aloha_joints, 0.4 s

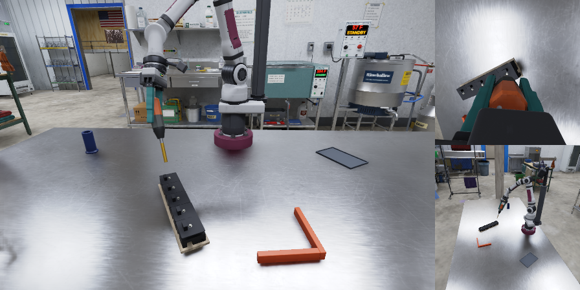R joints 48 9 123 17 41 19, 296 -233 953, 37 -2 -93, -92 14 -37, 33. Camera 896 -5 1137, -91 -7 -40, -7 100 -1
[0.841, 0.159, 2.138, 0.291, 0.712, 0.337, 0.42]

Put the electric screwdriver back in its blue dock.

[1.039, 0.245, 1.866, 0.064, 0.986, 0.060, 0.00]
